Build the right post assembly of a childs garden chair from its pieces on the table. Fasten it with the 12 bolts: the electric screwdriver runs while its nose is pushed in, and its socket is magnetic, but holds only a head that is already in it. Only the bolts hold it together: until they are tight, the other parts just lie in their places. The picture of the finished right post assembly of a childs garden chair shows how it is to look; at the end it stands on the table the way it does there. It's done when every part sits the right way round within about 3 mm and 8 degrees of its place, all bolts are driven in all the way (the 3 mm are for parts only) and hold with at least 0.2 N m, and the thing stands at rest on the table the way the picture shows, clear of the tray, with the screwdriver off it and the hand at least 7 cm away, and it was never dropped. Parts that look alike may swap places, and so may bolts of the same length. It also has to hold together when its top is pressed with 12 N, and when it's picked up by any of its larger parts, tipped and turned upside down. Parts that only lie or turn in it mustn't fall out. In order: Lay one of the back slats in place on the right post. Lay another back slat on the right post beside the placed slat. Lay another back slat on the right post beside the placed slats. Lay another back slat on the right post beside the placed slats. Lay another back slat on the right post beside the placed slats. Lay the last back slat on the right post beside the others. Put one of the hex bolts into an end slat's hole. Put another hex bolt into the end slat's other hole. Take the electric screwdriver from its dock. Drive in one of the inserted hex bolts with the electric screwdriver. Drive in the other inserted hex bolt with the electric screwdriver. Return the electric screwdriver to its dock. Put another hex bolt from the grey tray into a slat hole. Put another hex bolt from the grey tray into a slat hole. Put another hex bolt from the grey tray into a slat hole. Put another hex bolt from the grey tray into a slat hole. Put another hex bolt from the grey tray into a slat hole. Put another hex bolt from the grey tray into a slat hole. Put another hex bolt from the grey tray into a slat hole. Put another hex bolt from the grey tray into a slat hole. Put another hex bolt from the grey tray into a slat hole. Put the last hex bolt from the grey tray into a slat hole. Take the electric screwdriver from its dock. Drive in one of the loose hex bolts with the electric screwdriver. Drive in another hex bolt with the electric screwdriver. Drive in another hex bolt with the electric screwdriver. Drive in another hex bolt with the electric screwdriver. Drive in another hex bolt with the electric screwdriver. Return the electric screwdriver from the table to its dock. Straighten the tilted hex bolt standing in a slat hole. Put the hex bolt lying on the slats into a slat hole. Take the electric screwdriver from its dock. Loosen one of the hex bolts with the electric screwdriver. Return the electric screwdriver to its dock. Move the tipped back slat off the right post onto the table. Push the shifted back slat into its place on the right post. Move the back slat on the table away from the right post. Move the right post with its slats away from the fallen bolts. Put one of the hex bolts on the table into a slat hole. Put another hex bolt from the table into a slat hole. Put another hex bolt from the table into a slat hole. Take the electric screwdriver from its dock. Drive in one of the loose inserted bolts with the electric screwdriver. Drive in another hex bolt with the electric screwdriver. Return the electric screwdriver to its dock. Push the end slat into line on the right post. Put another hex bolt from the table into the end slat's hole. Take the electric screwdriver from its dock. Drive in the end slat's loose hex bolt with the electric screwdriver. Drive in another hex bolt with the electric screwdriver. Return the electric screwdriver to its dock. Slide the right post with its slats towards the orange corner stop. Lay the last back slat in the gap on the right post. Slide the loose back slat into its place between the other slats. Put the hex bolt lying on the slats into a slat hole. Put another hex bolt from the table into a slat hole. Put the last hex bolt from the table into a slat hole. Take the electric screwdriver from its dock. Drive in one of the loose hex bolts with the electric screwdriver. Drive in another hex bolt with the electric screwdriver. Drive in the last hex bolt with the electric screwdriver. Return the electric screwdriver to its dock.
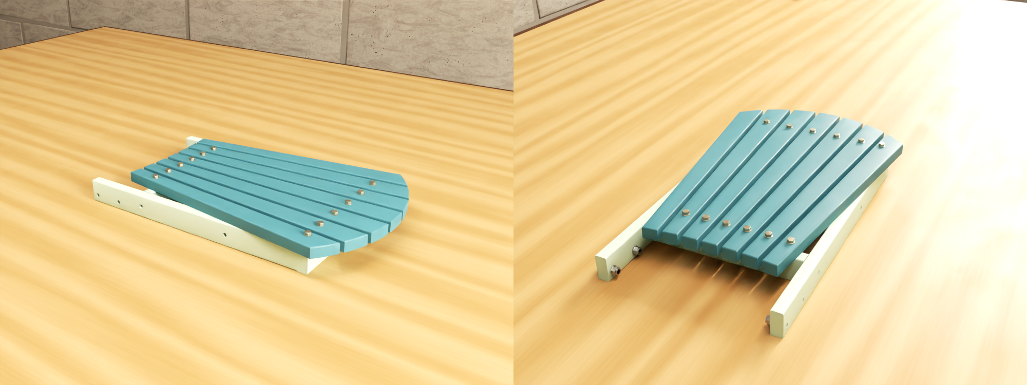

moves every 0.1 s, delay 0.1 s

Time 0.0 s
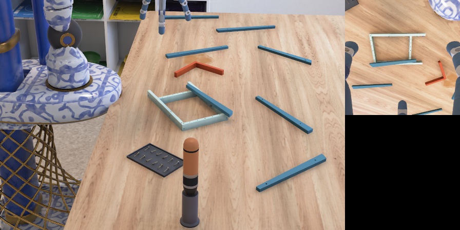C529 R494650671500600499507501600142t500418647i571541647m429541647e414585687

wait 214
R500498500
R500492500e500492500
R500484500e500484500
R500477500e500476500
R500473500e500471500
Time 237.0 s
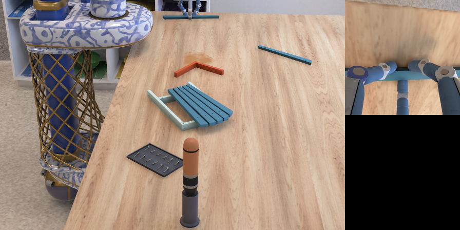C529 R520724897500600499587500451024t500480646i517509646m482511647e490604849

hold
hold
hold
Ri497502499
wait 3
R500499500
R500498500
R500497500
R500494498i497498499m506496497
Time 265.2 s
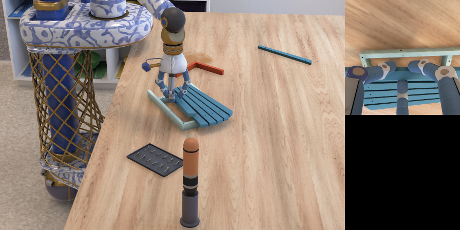C529 R501707656500600500511500599025t500480646i517509645m481511646e454622718

hold
hold
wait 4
Ri498501500
hold
R500504500
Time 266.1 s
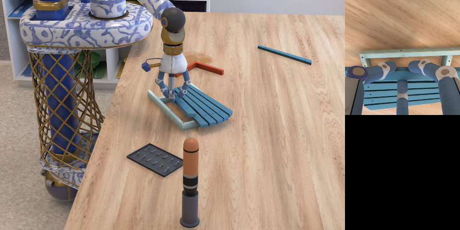C529 R501707656500600500511500599025t500480646i517509645m481511646e454622718

R501513500e498510497
R501520500
R500521500
R500517500
R500512500
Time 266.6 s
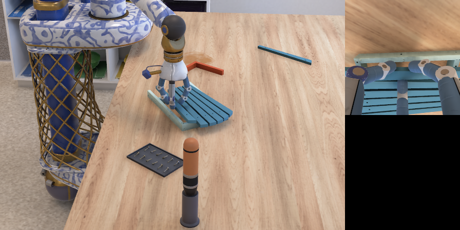C529 R501715656500600500511500599025t500480646i517510645m481511646e454628717

R500508500
hold
Rm504498498
hold
hold
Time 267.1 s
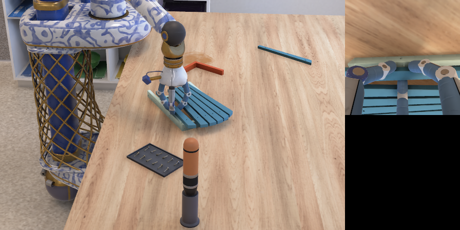C529 R501718656500600500511500599025t500480646i517510645m481511646e454629717

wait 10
Rm503498499
R500499501500501500500t500501500i499500500m501500500
Rt500499500i501500500m499500500
Rt500498500i501501500m499501500
R500499500500500499500t500497500i502501500m499501500
R500496500501500495500t500498500
